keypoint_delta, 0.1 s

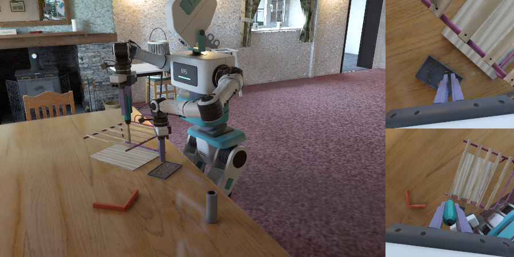R -292 430 1390, 0 100 0, 40 0 92, 28. L -153 672 1423, 0 100 0, -25 0 97, 10. Base. Camera 1477, -1 35 94, 100 2 0

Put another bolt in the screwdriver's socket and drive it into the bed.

R501500501511500525489500473 L500500500499499505501499496 B500500500
